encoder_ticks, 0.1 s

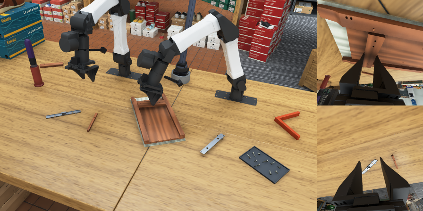R joints -8 1 104 64 89 -4, 339 -338 114, 19 -1 -98, 7 100 1, 49. L joints 55 22 97 38 90 -2, 302 -41 41, 22 -32 -92, 83 55 1, 27. Camera 1211 289 725, -77 -26 -59, -34 94 3
1958,2060,3233,2772,3060,2008,49,2671,2301,3148,2480,3071,2027,27

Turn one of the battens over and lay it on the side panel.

1958,2060,3233,2772,3060,2008,49,2671,2314,3127,2503,3071,2028,17
